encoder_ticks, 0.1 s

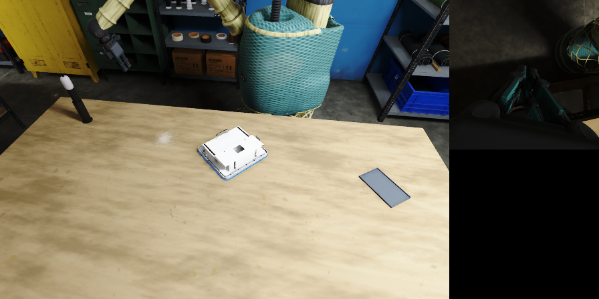R joints 143 4 -3 90 -14 -69 149, 750 -329 99, -28 -18 -94, -54 84 0, 6. Torso joints 394. Base. Camera 774 1012 750, -28 -62 -73, -91 42 -1
3679,2092,2012,3072,1891,1259,3747,6,394,0,0,2048

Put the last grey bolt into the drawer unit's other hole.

3675,2081,2020,3066,1896,1259,3747,0,394,0,0,2126
